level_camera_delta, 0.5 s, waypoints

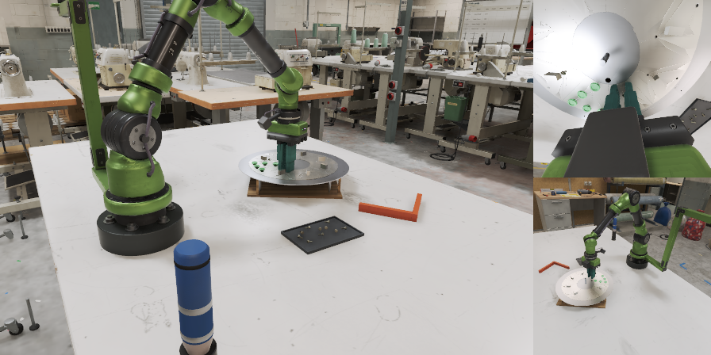R 55 337 981, 0 100 0, 85 0 -53, 13. Camera 401, 0 35 94, 100 -1 0

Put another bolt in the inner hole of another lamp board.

R501484497500500498500
